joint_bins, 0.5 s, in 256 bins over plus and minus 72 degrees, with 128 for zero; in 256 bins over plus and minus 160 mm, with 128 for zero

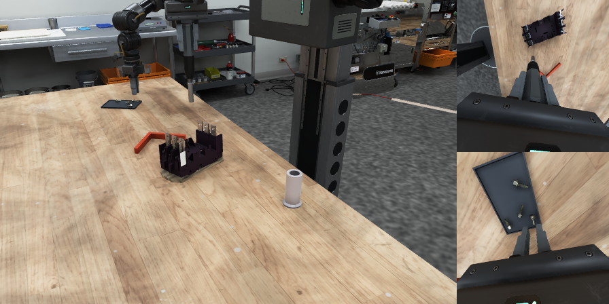R joints 71 70 -94 87 -68 -5 -26, 432 -560 56, 0 0 -100, -74 -67 0, 15. L joints 119 -4 -110 86 -70 31 67, 509 -12 332, 0 0 -100, 92 -39 0, 29. Torso joints 759. Base. Camera 1113 913 540, -56 -70 -44, -78 63 -1

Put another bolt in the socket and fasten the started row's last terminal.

127 128 128 127 129 128 127 28 128 128 128 128 128 128 128 0 128 128 128 128
